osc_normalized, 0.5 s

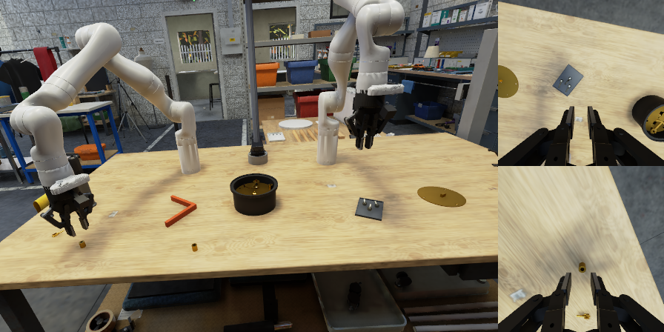R 584 -550 79, 0 0 -100, 87 -50 0, 29. L 491 304 249, 1 0 -100, 17 -99 0, 20. Camera 1205 -25 501, -92 -2 -40, 1 100 -7

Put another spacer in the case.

[0.000, 0.000, -0.050, 0.000, 0.000, 0.000, 0.33, -0.001, 0.005, 0.001, 0.000, 0.000, 0.000, 0.54]
